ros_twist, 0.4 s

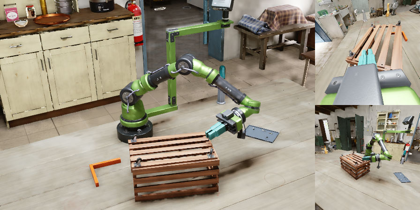R 431 142 190, 13 -96 -24, -99 -13 -1, 6. Camera 1514 -548 981, -81 36 -46, 42 90 -4

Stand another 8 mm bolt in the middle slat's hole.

twist: {linear: {x: 0.000, y: 0.001, z: -0.008}, angular: {x: 0.00, y: 0.01, z: 0.01}}
gripper: {position: 0.000}
